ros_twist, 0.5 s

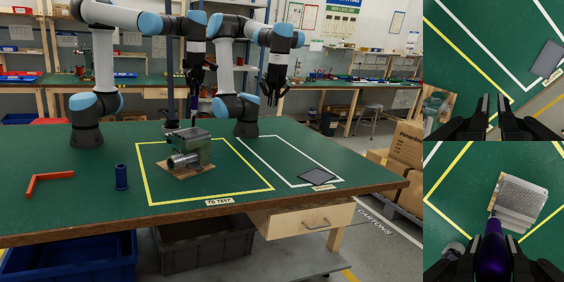R 313 33 311, 1 2 -100, 71 -71 -1, 34. L 440 331 290, 0 0 -100, 70 71 0, 11. Camera 1445 -292 544, -88 32 -36, 32 95 7

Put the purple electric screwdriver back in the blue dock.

right_twist: {linear: {x: 0.032, y: -0.051, z: 0.127}, angular: {x: 0.00, y: 0.00, z: 0.00}}
right_gripper: {position: 0.001}
left_twist: {linear: {x: 0.000, y: 0.000, z: 0.000}, angular: {x: 0.00, y: 0.00, z: 0.00}}
left_gripper: {position: 0.011}
